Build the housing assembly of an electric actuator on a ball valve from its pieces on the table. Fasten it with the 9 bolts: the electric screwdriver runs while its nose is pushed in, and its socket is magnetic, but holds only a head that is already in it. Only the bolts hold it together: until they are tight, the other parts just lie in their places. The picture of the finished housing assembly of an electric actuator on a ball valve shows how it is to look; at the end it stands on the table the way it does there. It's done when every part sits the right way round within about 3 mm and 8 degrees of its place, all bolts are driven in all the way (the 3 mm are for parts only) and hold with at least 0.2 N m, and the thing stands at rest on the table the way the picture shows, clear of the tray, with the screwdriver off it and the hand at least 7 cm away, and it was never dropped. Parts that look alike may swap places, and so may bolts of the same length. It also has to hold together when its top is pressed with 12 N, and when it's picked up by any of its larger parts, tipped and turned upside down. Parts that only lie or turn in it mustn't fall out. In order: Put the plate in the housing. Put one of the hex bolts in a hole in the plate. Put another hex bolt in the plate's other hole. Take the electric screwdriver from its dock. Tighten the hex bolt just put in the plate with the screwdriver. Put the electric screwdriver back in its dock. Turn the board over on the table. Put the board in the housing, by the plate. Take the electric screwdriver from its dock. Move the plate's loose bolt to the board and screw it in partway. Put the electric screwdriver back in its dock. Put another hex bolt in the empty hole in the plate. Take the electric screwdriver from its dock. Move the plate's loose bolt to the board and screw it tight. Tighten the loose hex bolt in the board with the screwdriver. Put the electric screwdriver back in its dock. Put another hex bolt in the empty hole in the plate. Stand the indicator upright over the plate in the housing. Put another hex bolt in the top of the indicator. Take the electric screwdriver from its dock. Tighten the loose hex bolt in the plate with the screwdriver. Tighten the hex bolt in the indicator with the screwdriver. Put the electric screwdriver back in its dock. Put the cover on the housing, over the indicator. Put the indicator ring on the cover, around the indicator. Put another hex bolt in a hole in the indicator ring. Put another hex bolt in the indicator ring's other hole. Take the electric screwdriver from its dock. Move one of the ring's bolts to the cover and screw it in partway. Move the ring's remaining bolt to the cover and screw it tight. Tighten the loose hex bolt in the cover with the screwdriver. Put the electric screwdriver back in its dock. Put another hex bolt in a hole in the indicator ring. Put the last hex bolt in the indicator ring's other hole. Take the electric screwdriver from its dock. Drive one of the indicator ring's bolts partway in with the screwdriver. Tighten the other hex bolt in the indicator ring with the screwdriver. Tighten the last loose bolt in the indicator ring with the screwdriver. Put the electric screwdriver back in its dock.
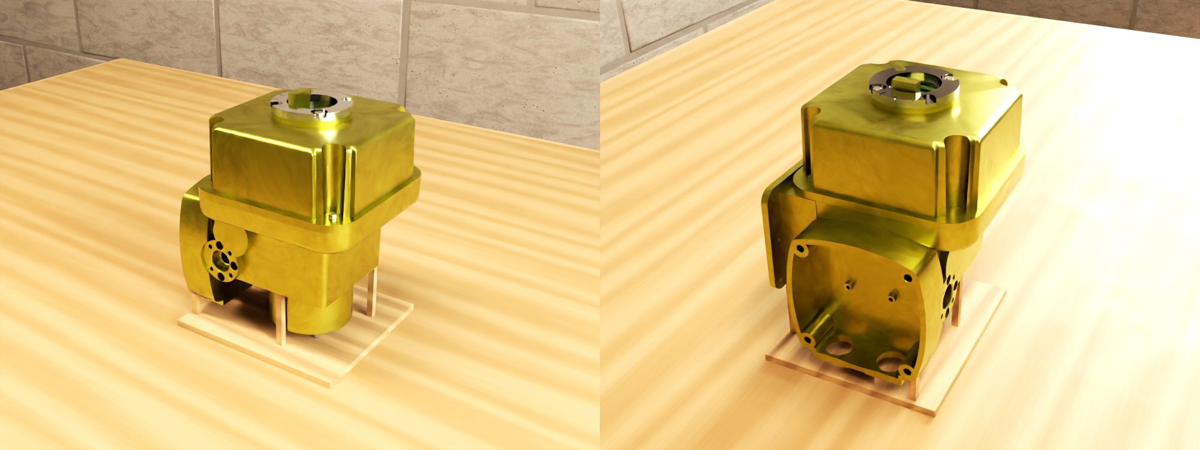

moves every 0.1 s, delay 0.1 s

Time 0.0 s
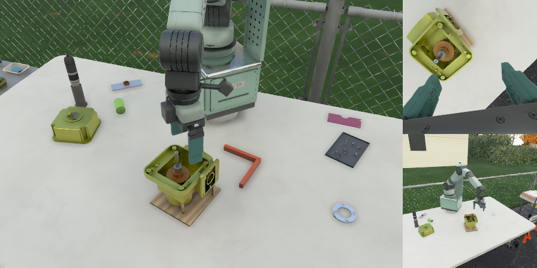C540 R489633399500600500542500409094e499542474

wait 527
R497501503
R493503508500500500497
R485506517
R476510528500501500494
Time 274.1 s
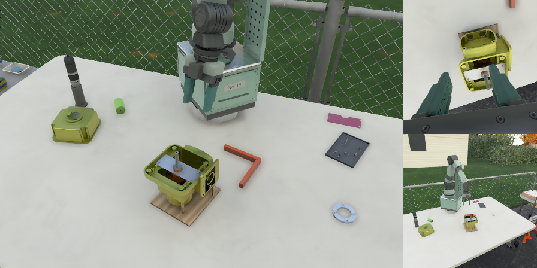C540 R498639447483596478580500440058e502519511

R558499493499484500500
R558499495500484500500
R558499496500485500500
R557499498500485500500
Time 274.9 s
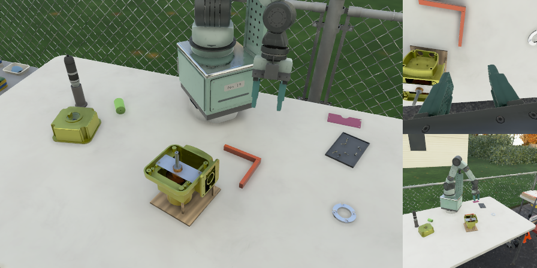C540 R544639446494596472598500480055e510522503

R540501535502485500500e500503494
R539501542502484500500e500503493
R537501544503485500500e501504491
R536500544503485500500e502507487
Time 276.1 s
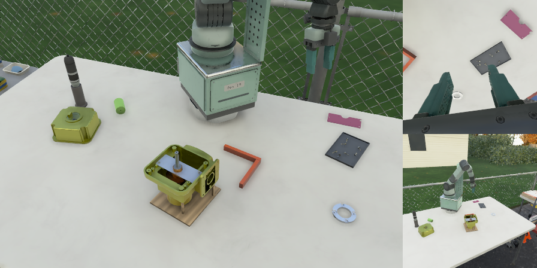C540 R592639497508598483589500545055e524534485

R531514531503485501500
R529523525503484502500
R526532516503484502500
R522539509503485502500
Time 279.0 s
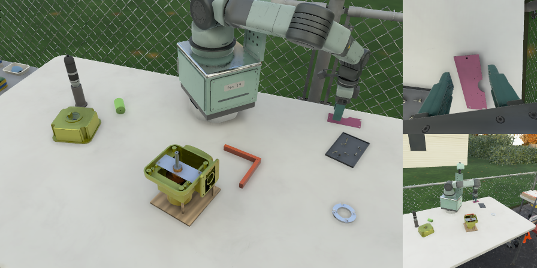C540 R623696512500600500535500594055e568593471

R500505501e500507499
R500506501
R500506500
R499505500e500506499
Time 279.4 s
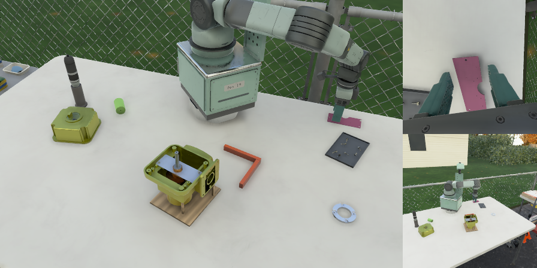C540 R623697512500600500535500594055e568595470

R499505501
R500506501
R501505500
R500504499
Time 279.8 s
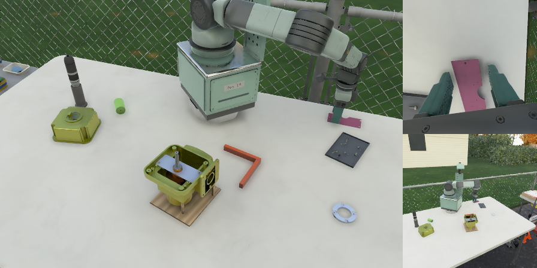C540 R623700513500600500535500594055e568597470

R500503500
R500503500
R500503500
hold
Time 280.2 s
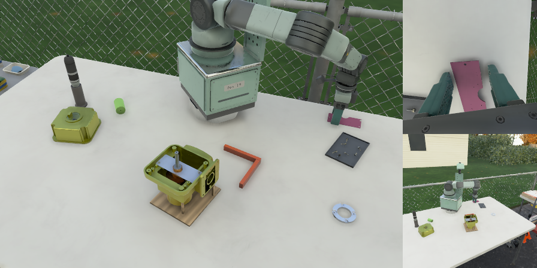C540 R623701512500600500535500594055e569598470

R500502500
R500500500
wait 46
R500500500500500500486
hold
hold
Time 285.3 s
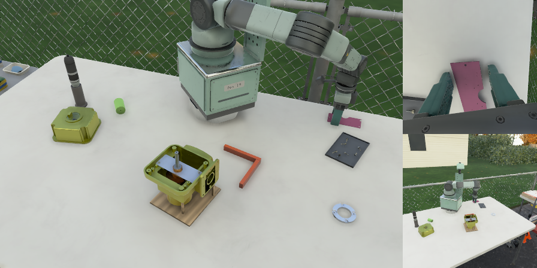C540 R623702512500600500535500594055e569598470

hold
hold
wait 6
R500500500500499500500
R500500499500497500500
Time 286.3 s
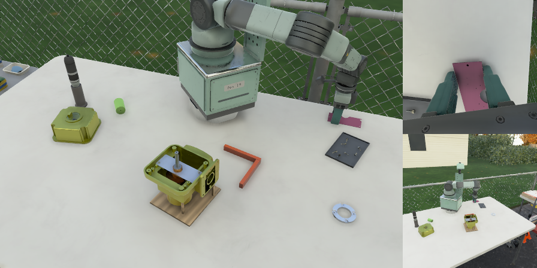C540 R623702512500600500535500594041e569598470

R499500498500493500500
R499501496500488500500
R499501495500483500500
R499501495500481500500
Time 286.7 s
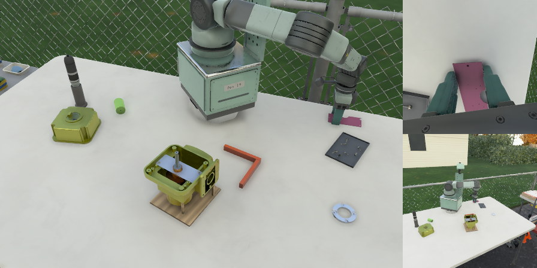C540 R622702511500600500523500597041e568598470

R499501495500481500500
R499500495500480500500
R500500494500480500500
R501500495500480500500
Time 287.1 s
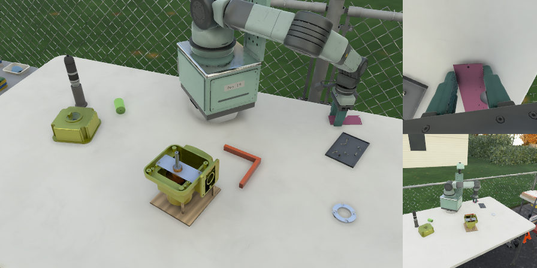C540 R622702509500600500495500600041e567598469

R501500495500480500500
R501500495500480500500
R501500495500480500500
R502500495500481500500
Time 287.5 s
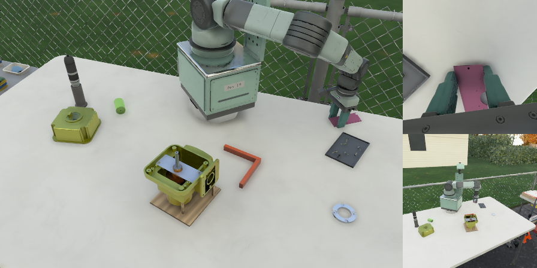C540 R622702507500600500466500594041e567598469

R502500495500480500500
R502500495500480500500
R502500496500481500500
R503501496500481500500
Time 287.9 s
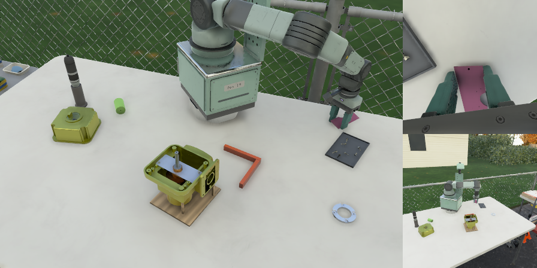C540 R623702505500600500441500581041e566598468

R503501496500480500500
R503501496500481500500
R504501497500480500500
R505500497500480500500
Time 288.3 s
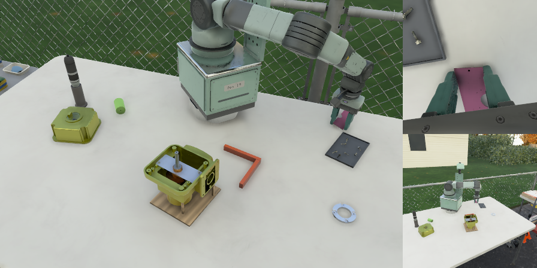C540 R624702503500600500421500561041e566598468

R503500498500481500500
R500501499500484500500
R495501500500488500500
R490500503500493500500
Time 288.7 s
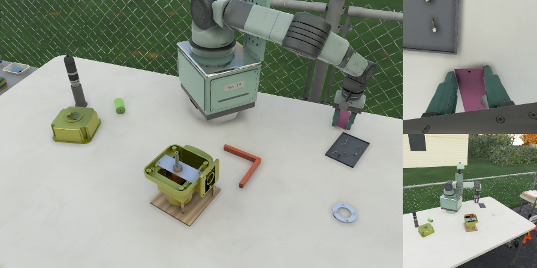C540 R625702503500600500408500539041e566598468

R485500505500497500500
R483500506
R482500506
R482500506
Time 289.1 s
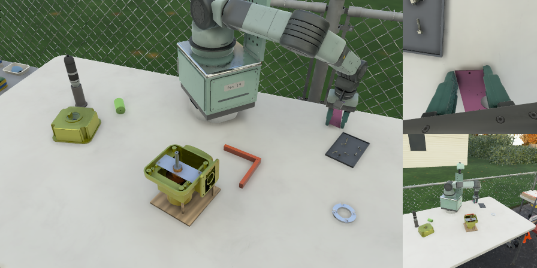C540 R619702505500600500406500535041e564596467

R482501506
R482501506
R481501507
R482501507
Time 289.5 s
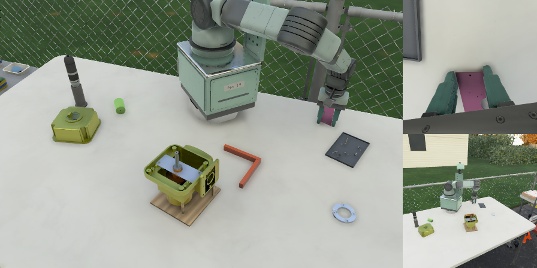C540 R612702507500600500406500535041e562594466

R481500507
R482500507
R482500507
R483500506
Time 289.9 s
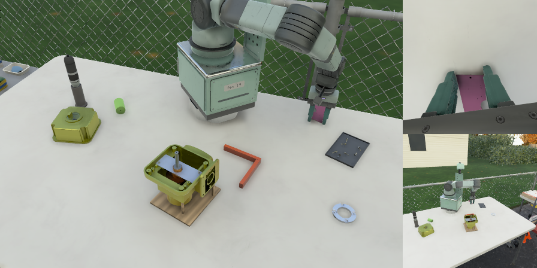C540 R604702510500600500406500535041e560592465

R483500506500499500500
R485500506500498500500
R489501504500494500500
R495501502501489500500
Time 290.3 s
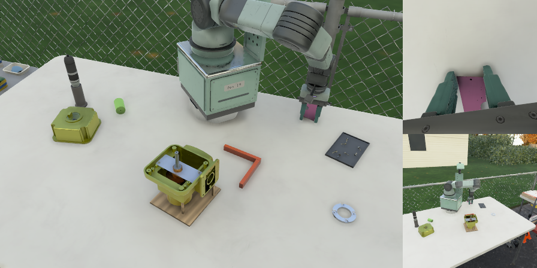C540 R597702513500600500405500533041e558591464

R500500500500485500500
R503500499500482501500
R505501499500480500500
R505501499500480500500
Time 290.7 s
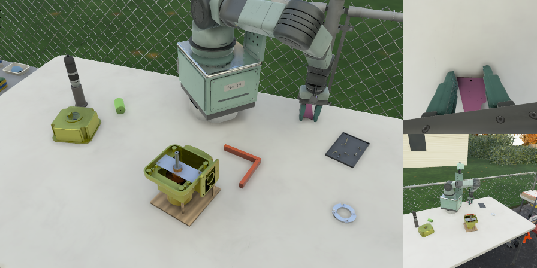C540 R598702513500600500401499511041e559590464

R506501500500480500500
R506500500500480500500
R505500501500480500500
R504500501500481500500
